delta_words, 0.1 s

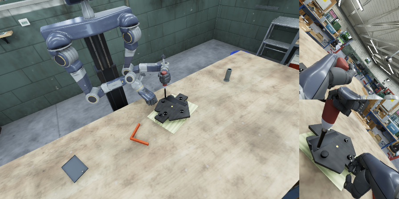R -78 716 720, 0 100 0, 87 0 -49, 0, tips 18 36 106, 18 59 108, 6 43 74, -10 40 66, -22 39 60. L -13 551 768, -69 -9 -72, -72 13 68, 0, tips 36 -64 103, 19 -35 73, 6 -34 72, -9 -29 69, -20 -28 67. Base. Camera 829, -8 68 73, 99 12 0

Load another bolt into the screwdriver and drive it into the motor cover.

R right 0 close 1t500500500i500500500m500500500r500500500l500500500 L left 1 down 2 tipaway 0t498489493i501492482m500490482r498487481l498489482 B500500500
